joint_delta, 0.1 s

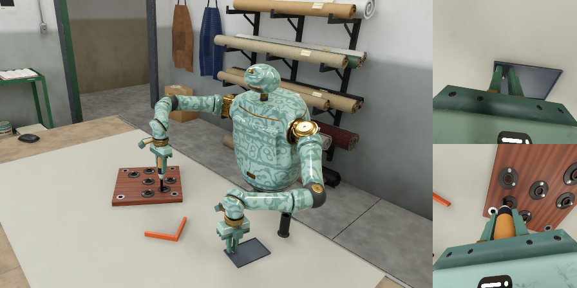R joints 110 33 -96 88 129 -106 88, 574 -170 146, 1 0 -100, 1 -100 0, 31. L joints 73 44 -62 85 106 -114 -33, 571 297 18, -1 0 -100, -97 26 1, 14. Torso joints 217. Base. Camera 1249 939 863, -61 -68 -42, -75 66 4

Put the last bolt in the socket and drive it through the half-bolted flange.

R493500499499495505496469 L496496501493493506493500
